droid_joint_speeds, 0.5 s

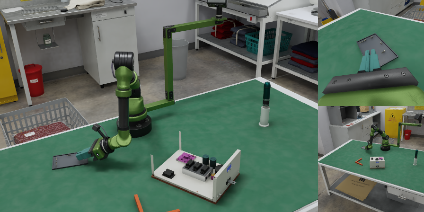R joints 26 41 -5 131 -99 73 -30, 137 -310 36, -54 -72 -43, -80 60 0, 5. Camera 1417 -569 905, -79 40 -46, 47 88 -4

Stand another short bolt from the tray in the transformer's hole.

[-0.01, -0.40, 0.21, -0.20, 0.57, 0.05, -0.56, 0.94]
